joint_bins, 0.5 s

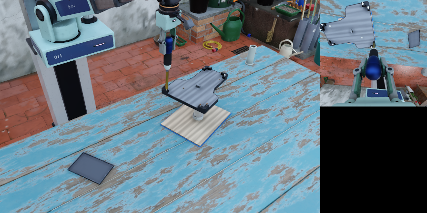R joints -21 110 93 93 1 -111 10, 611 215 390, -3 0 -100, 19 -98 -1, 34. Torso joints 665. Base. Camera 1347 -303 878, -64 42 -65, 55 83 0

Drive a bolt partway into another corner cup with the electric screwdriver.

128 128 127 127 128 128 128 0 128 128 128 128
